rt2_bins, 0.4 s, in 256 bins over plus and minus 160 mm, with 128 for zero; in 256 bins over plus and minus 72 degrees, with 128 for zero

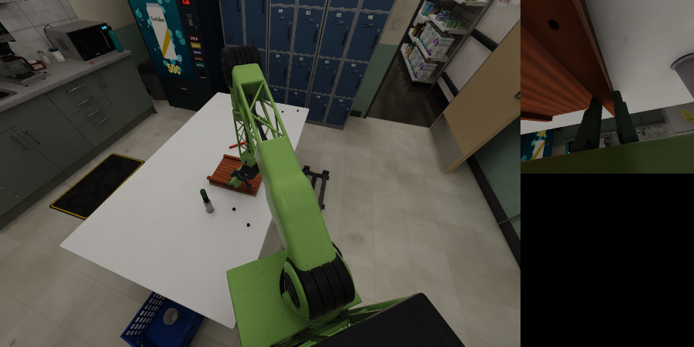R 719 124 63, 39 51 -77, -80 60 -1, 20. Base. Head -19 50. Camera 13 169 964, 61 -21 -77, -33 -94 0

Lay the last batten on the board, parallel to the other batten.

0 133 124 115 128 129 128 255 128 128 128 128 128
